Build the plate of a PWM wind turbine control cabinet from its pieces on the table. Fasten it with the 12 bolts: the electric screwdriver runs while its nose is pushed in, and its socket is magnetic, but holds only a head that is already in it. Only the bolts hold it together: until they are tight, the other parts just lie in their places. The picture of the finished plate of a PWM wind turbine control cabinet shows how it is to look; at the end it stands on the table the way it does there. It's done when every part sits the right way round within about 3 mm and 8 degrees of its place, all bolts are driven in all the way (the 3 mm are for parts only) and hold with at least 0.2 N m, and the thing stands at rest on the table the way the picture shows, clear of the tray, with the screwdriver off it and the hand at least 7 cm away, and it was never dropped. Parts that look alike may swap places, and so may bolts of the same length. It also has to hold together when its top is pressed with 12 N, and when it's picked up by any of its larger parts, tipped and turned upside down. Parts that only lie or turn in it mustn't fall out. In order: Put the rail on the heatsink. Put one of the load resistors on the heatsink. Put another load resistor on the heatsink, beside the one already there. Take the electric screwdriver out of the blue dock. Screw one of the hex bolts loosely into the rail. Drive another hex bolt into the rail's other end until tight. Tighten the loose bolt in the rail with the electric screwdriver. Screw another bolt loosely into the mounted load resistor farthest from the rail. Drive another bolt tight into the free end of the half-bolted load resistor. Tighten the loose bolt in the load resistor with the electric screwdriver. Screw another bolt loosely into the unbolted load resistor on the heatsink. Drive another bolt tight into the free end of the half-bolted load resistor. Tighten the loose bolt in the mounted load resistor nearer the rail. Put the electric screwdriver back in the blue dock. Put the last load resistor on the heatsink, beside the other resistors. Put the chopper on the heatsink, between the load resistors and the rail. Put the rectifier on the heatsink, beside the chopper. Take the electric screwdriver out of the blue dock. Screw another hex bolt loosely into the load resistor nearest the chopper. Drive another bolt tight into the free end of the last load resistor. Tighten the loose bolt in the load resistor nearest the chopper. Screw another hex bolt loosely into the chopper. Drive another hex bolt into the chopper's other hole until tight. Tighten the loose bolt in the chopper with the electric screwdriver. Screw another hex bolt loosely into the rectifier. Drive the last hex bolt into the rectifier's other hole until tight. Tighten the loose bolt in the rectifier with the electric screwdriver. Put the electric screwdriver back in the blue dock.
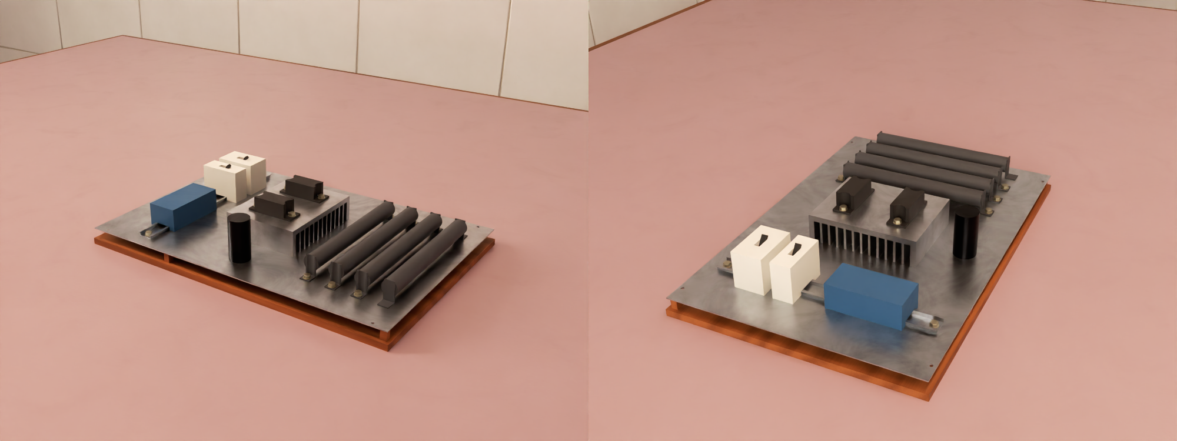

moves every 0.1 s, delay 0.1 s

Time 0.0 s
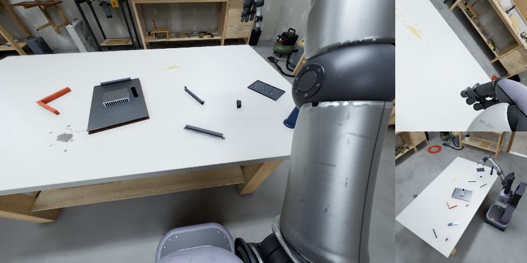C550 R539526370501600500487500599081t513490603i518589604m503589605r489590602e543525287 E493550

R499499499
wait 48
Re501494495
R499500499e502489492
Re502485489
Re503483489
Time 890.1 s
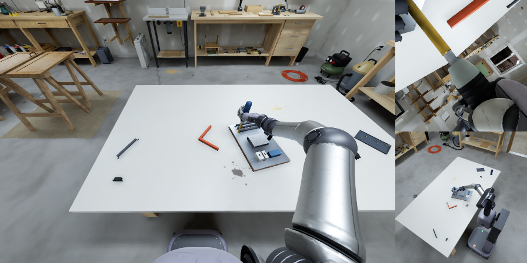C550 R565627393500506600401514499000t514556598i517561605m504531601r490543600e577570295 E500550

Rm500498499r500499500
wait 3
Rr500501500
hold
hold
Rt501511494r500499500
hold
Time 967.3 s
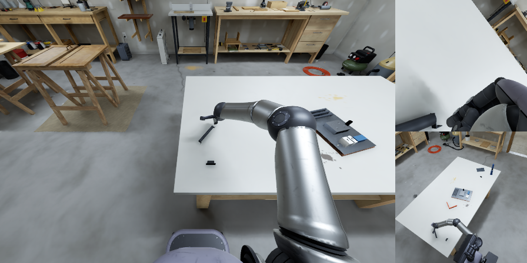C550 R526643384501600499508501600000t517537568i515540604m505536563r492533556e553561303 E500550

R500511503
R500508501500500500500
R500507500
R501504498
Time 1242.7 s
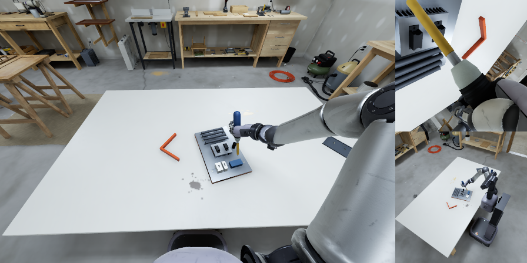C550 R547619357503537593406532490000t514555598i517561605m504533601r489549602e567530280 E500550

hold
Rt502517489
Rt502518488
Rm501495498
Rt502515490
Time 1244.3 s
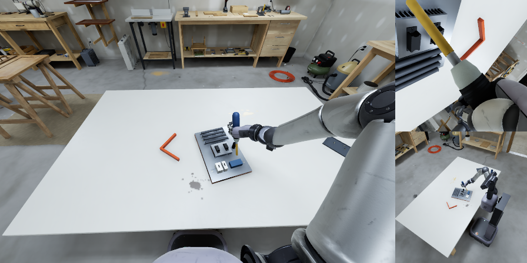C550 R546620356501536593406532489000t514555598i518561605m504533602r489549602e567531281 E500550

R502493523508500504500
R504491532511500506500t501515491
R505491538512500507500t502517489
R505491540513500507500t502518488
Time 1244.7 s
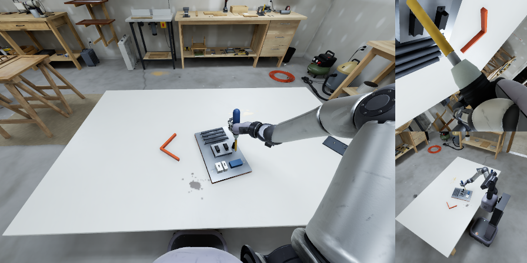C550 R547618363500530596405529491000t514553599i517561605m504533602r489549602e569534283 E500550

R505492540513500508500t502517489
R505494538513500508500t501515491
R505499533512500507500m501493495
R503506524509500505500
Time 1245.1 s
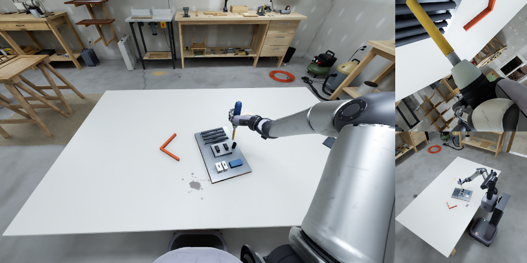C550 R548616376498516599403522495000t514554598i518561605m504533602r489549602e571543288 E500550

R501514514506500503500t502517489m501494496
R499519506m501495497
R498519501
R498514500t501515490
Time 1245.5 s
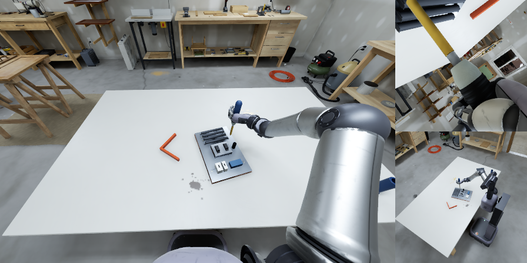C550 R549619382497507600402518496000t514554598i517561605m504532601r489549602e571552293 E500550

R498508499
R498503499t501514491
hold
hold
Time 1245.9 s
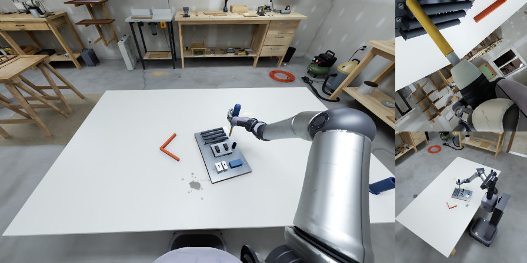C550 R549623383498507600402518496000t514555598i518561605m504532601r489549602e571555294 E500550

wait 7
Rt502514492m501495498
hold
Rt502515491
R499499499t502517489m501494496
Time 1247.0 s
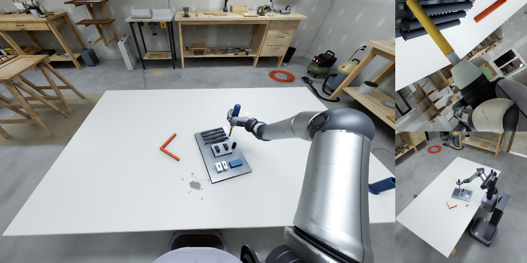C550 R549624383498507600402518496000t514553599i517561605m504533602r489549602e571555294 E500550

R498500499
R497502498
R496503498t502515491
R497503497m501495497
R497502498
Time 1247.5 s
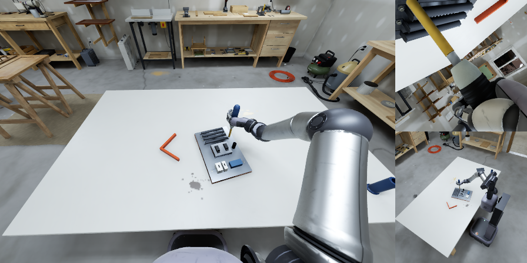C550 R548625383498507600402518496000t514554599i517561605m504532601r489549602e571556295 E500550

Rt502517489m501495498
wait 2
Rt502515490m501494496
hold
Rt501514491
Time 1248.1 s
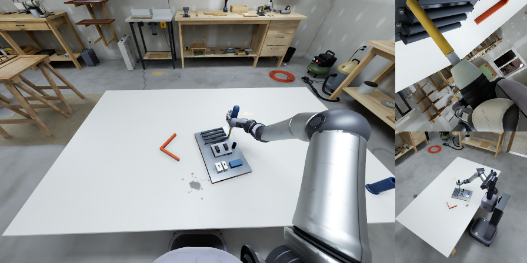C550 R548625382498507600402518496000t514555598i518561605m504533602r489549602e571556295 E500550

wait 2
R499499498
hold
R499500498
R499501499
R499501499
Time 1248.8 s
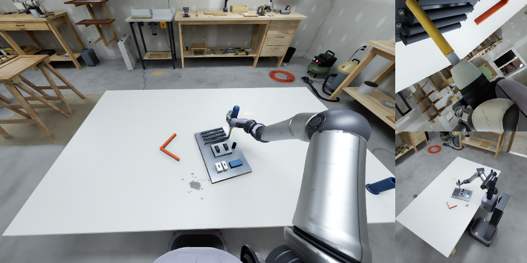C550 R548626382498507600402518496000t514555598i518561605m504532601r489549602e571556295 E500550

R499501499
R499501499
hold
Ri499493499
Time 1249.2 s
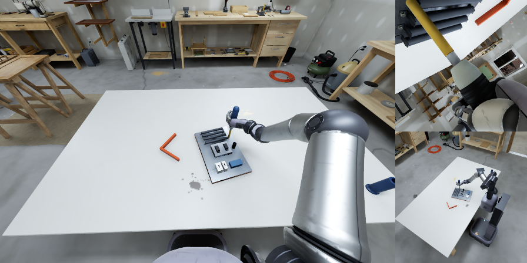C550 R548627382498507600402518496000t514555598i518561605m504532601r489549602e571557295 E500550

hold
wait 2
Rt502514492
hold
hold
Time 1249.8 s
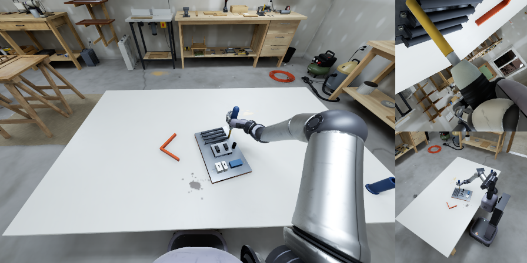C550 R548627382498507600402518496000t514554598i517561605m504532601r489549602e571557295 E500550

Rt502517489i500494499
Rm501495498
R499498499
R499497499t502515491m501495497
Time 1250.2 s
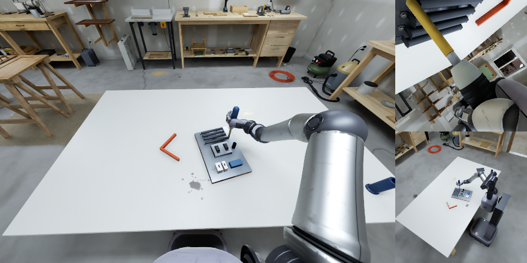C550 R548627382498507600402518496000t514555598i517561605m504533602r489549602e571557295 E500550

R499496499m501494496
R499495499
Rt502516490
R499497499
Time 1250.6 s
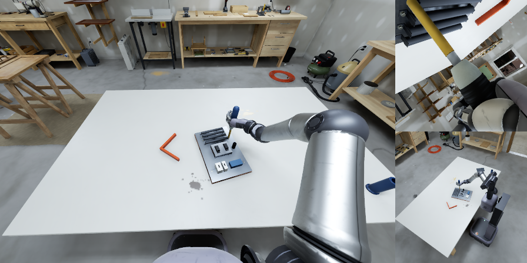C550 R548626382498507600402518496000t514553599i517561605m504533601r489549602e571557295 E500550

hold
R498499500
R498500499
R498501499
hold
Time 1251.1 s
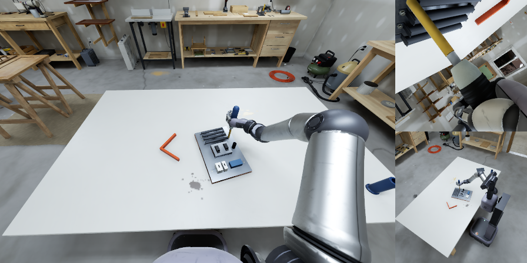C550 R548626382498507600402518496000t514554599i517561605m504533601r489549602e571557295 E500550

R499500498t501516490
hold
Rm501495498
R499499499
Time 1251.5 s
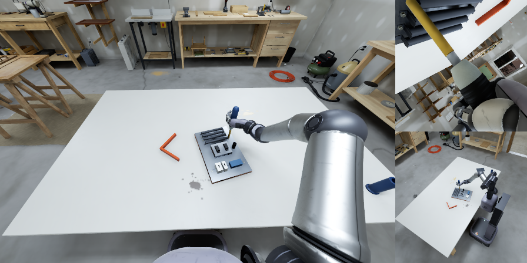C550 R548627382498507600402518496000t514554599i517561605m504533601r489549602e571557295 E500550

Rm501495497
Rm501494496
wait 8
Rm501495498
hold
R499498499m501495497
Rm501494496
R498498500
hold
R497498500
R497498500
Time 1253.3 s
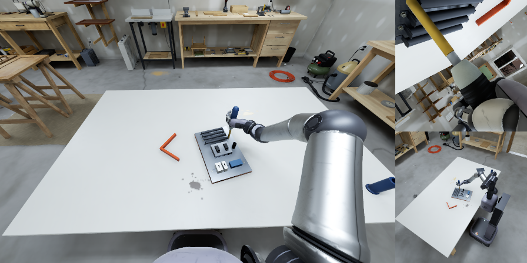C550 R548627383498507600402518496000t514554599i517561605m504533602r489549602e570557296 E500550

Re503502499
hold
hold
hold
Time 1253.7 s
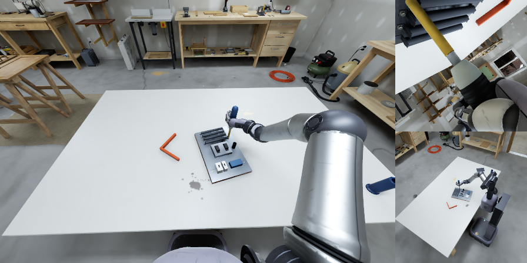C550 R547627383498507600402519496000t514554599i517561605m504533602r489549602e571557295 E500550

R499498499
R499499499i501494499
R499500499
hold
R499500499
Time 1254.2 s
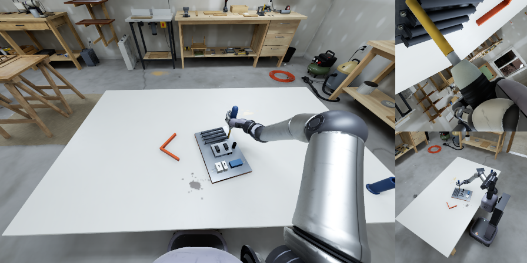C550 R547627383498507600402518496000t514554599i518560605m504533602r489549602e571557295 E500550

hold
hold
R499499499
hold
Rt502517489
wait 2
Rt502516490
